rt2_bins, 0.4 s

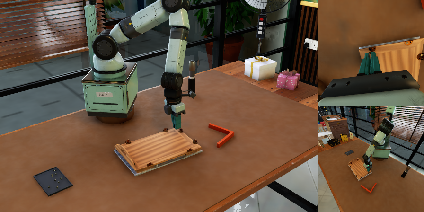R 334 -174 59, 9 7 -99, 62 -78 0, 6. Camera 485 -1601 875, -14 88 -45, 99 15 -2

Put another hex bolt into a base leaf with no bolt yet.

0 128 129 123 128 128 128 245
